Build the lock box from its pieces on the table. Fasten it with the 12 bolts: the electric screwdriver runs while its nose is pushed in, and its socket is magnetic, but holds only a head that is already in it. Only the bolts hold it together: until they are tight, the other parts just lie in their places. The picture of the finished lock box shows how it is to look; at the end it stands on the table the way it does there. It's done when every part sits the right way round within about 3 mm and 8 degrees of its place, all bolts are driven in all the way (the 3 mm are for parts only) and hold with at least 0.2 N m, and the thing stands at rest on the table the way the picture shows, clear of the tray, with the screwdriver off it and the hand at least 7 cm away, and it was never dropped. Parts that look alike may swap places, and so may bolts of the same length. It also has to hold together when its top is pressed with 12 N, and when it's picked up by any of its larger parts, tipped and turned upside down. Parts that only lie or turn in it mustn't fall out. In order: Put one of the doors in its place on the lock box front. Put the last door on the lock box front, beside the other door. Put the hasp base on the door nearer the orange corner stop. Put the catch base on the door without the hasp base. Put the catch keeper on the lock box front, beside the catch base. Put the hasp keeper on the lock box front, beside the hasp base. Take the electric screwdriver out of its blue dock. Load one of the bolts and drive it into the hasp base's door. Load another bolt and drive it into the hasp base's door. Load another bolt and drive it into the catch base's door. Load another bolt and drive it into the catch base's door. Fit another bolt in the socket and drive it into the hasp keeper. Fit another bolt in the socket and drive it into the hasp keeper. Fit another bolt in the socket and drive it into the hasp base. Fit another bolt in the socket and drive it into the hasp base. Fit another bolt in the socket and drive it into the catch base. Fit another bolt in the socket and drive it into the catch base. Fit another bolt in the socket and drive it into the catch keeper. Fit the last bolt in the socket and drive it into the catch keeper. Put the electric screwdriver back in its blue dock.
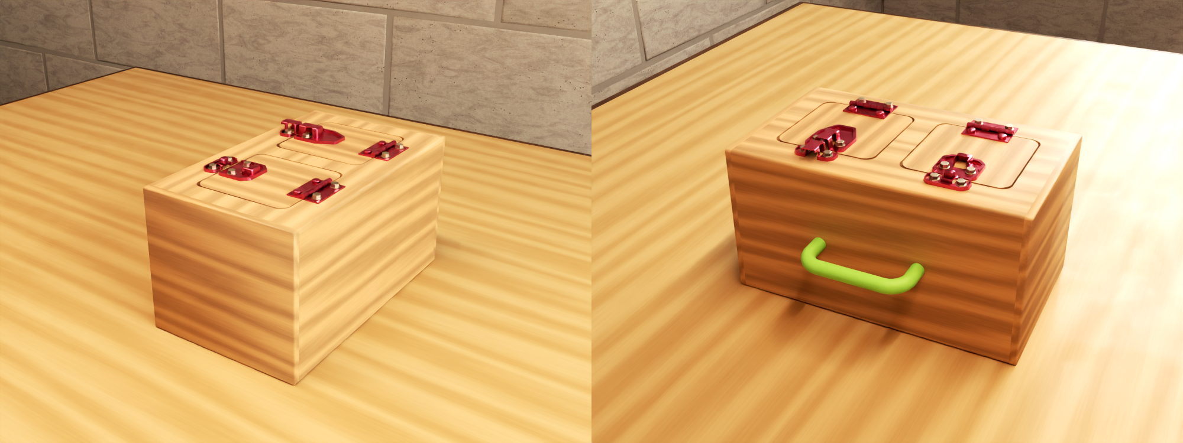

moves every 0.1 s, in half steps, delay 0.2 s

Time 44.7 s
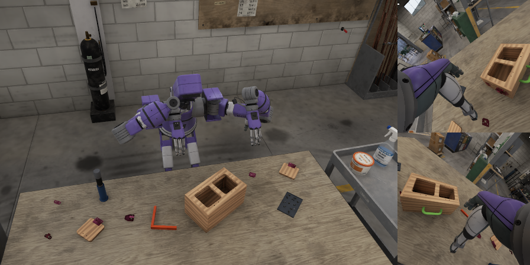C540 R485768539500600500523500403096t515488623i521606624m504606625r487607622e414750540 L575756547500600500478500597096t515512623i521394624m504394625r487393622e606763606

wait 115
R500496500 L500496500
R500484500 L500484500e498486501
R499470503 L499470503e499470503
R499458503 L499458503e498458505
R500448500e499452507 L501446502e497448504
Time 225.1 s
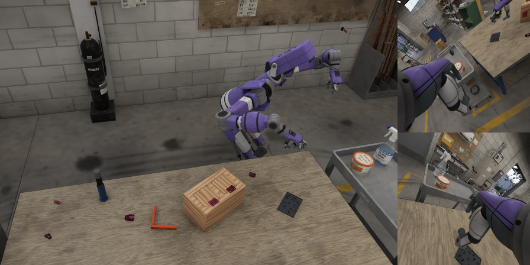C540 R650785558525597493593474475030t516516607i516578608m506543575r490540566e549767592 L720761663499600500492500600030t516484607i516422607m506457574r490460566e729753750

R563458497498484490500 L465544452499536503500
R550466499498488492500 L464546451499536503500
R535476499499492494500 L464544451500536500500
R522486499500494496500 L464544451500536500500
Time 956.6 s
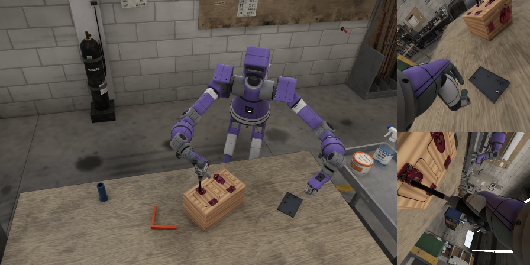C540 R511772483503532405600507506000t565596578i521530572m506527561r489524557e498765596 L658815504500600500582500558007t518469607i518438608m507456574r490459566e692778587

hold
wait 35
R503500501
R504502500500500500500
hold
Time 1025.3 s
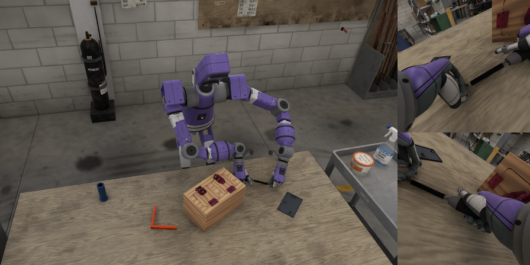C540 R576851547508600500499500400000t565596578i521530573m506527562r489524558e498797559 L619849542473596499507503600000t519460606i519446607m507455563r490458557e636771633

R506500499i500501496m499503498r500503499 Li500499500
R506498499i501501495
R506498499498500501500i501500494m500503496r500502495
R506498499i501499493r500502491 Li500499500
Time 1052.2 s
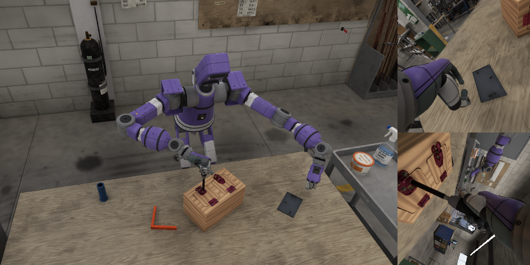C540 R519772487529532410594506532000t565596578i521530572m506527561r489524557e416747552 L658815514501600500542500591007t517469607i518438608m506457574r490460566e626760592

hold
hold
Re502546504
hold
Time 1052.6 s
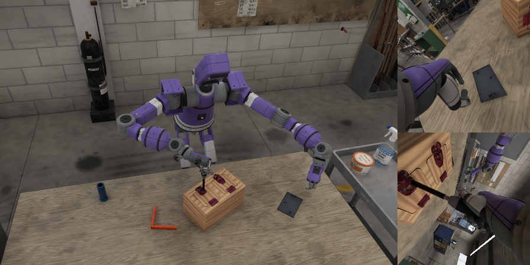C540 R520772487529532410594507532000t565596578i521530572m506527561r489524557e416747552 L658815514501600500542500591007t517469607i518438608m506457574r490460566e626760592

hold
hold
hold
R500500500
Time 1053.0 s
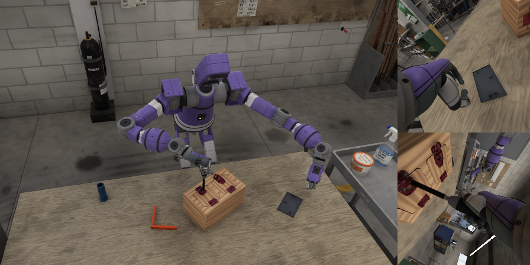C540 R520772487529532410594507532000t565596578i521530572m506527561r489524557e416753552 L658815514501600500542500591007t517469607i518438608m506457574r490460566e627760592

hold
hold
hold
hold
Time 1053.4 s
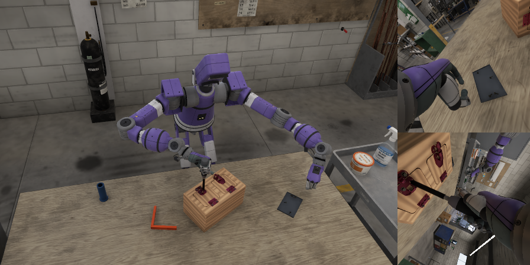C540 R520772487529532410594507532000t565596578i521530572m506527561r489524557e416753552 L658815514501600500542500591007t517469607i518438608m506457574r490460566e627760592

hold
hold
hold
R500502500
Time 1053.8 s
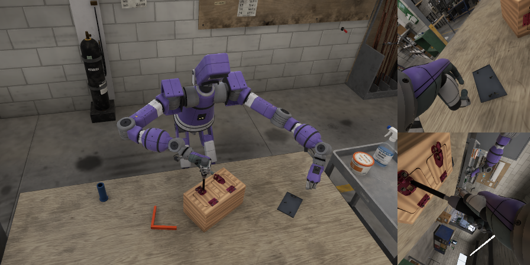C540 R520772487529532410594507532000t565596578i521530572m506527561r489524557e416753552 L658815514501600500542500591007t517469607i518438608m506457574r490460566e627760592

R500504500
R500508500
R500508500498500501500
R500508500
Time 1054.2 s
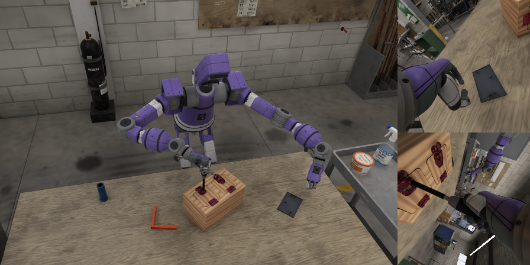C540 R520772487529532410594507532000t565596578i521530572m506527561r489524557e416753552 L658815514501600500542500591007t517469607i518438608m506457574r490460566e627760592

R499508498
hold
R499508498497500499500
hold
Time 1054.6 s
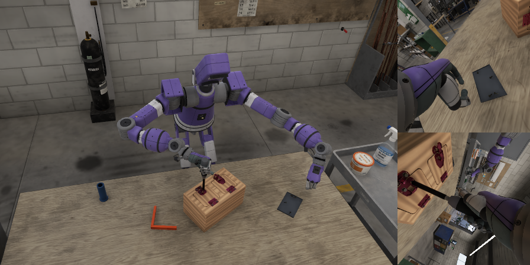C540 R520773487529532410594507532000t565596578i521530572m506527561r488524557e416753552 L658815514501600500542500591007t517469607i518438608m506457574r490460566e627760592

R499508498
hold
hold
R500508496
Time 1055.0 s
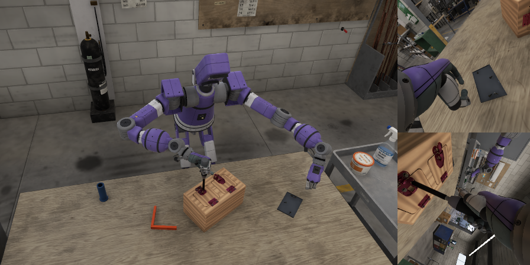C540 R520773487529531410594507533000t565596578i521530572m506527561r488524557e416753553 L658815514501600500542500591007t517469607i518438608m506457574r490460566e627760592

hold
R499508498
hold
hold
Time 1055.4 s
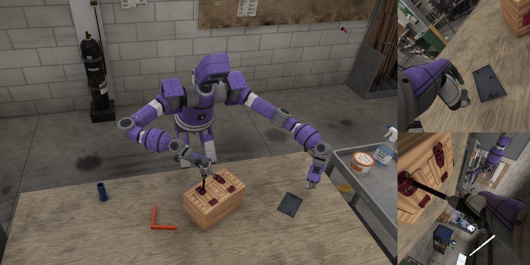C540 R520773487529532410594507533000t565596578i521530572m506527561r488524557e416753552 L658815514501600500542500591007t517469607i518438608m506457574r490460566e627760592

R498508496
hold
hold
hold
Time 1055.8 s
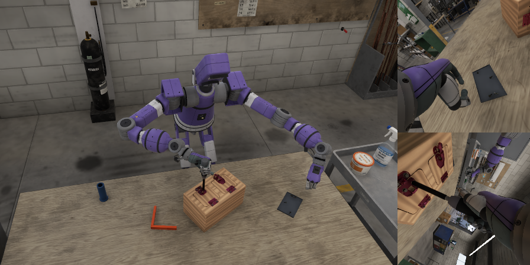C540 R520773487529531410594507533000t565596578i521530572m506527561r488524557e416753553 L658815514501600500542500591007t517469607i518438608m506457574r490460566e627760592

R499508498
hold
hold
R498508496
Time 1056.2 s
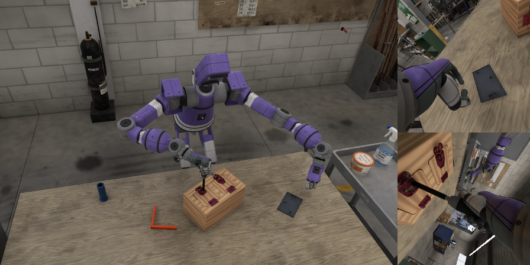C540 R520773487529531410594507533000t565596578i521530572m506527561r488524557e416754553 L658815514501600500542500591007t517469607i518438608m506457574r490460566e627760592

hold
hold
R499508498
hold
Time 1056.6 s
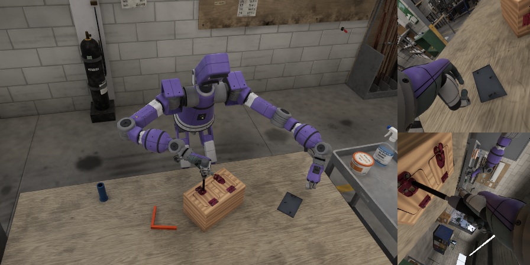C540 R520774487529531410594507533000t565596578i521530572m506527561r488524557e416754553 L658815514501600500542500591007t517469607i518438608m506457574r490460566e627760592

hold
R500508496
hold
R498508496
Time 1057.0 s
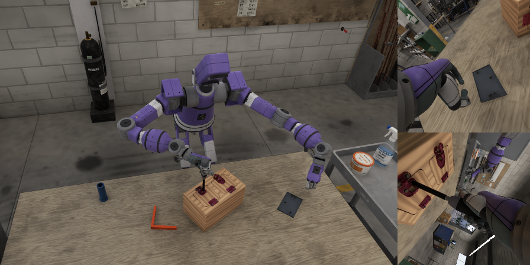C540 R520774487529531410594507533000t565596578i521530572m506528561r488524557e416754553 L658815514501600500542500591007t517469607i518438608m506457574r490460566e627760592

hold
hold
hold
hold
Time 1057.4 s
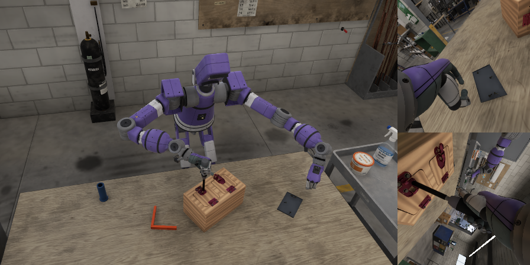C540 R520774487529531410594507533000t565596578i521530572m506527561r488524557e416754552 L658815514501600500542500591007t517469607i518438608m506457574r490460566e627760592

Re504558509
hold
hold
hold
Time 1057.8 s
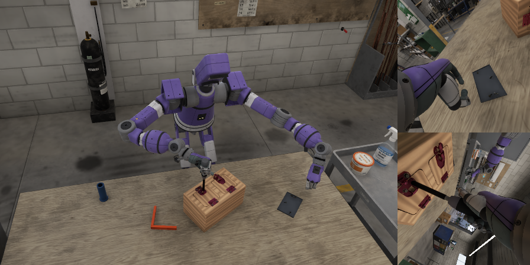C540 R520774487529532410594507533000t565596578i521530572m506527561r488524557e417760553 L657815514501600500542500591007t517469607i518438608m506457574r490460566e627760592

R499508498
hold
hold
hold
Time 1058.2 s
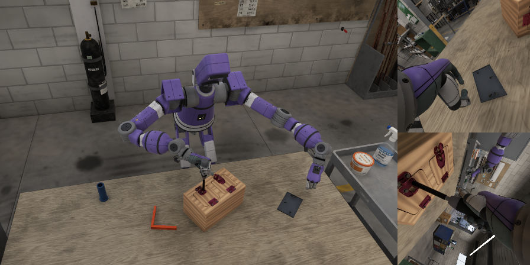C540 R520774487529532410594507533000t565596578i521530572m506527561r488524557e417760553 L658815514501600500542500591007t517469607i518438608m506457574r490460566e627760592

hold
hold
hold
hold
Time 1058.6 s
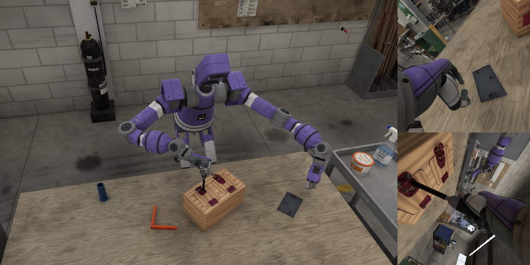C540 R520774487529531410594507533000t565596578i521530572m506527561r488524557e417760553 L658815514501600500542500591007t517469607i518438608m506457574r490460566e627760592

hold
hold
hold
hold
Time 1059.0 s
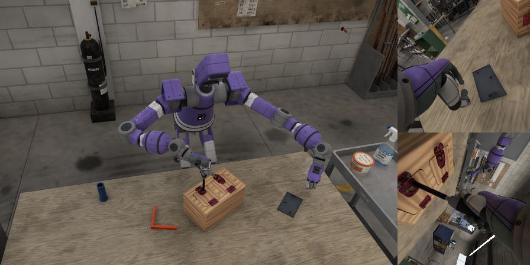C540 R520774487529531410594507533000t565596578i521530572m506527561r488524557e417760553 L658815514501600500542500591007t517469607i518438608m506457574r490460566e627760592

hold
hold
hold
hold
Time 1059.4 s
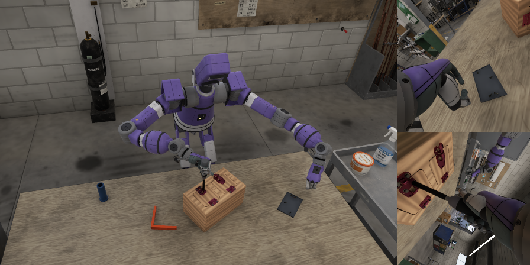C540 R520774487529531410594507532000t565596578i521530572m506527561r488524557e417760553 L658815514501600500542500591007t517469607i518438608m506457574r490460566e627760592

hold
hold
hold
hold
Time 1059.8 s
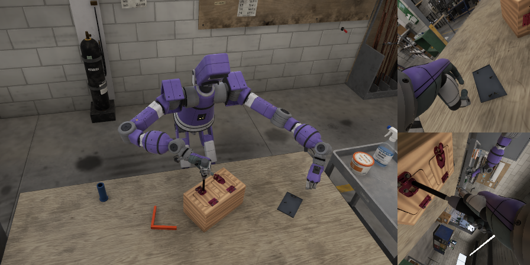C540 R520774487529531410594507532000t565596578i521530572m506527561r488524557e417760553 L658815514501600500542500591007t517469607i518438608m506457574r490460566e627760592

hold
hold
hold
hold
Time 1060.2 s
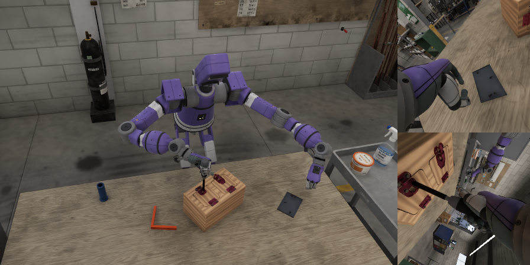C540 R520774487529531410594507532000t565596578i521530572m506527561r488524557e417760553 L658815514501600500542500591007t517469607i518438608m506457574r490460566e627760592

hold
hold
hold
hold
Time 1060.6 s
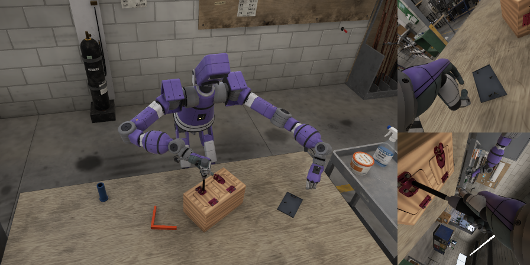C540 R520774487529531410594507532000t565596578i521530572m506527561r488524557e417760553 L658815514501600500542500591007t517469607i518438608m506457574r490460566e627760592

hold
hold
hold
hold
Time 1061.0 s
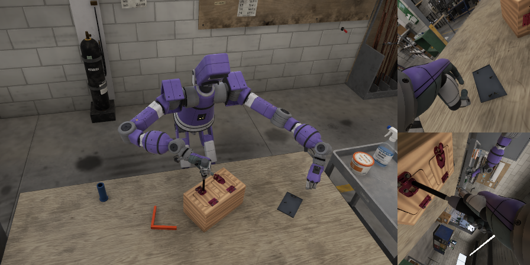C540 R520774487529531410594507532000t565596578i521530572m506527561r488524557e417760553 L658815514501600500542500591007t517469607i518438608m506457574r490460566e627760592

hold
hold
hold
hold
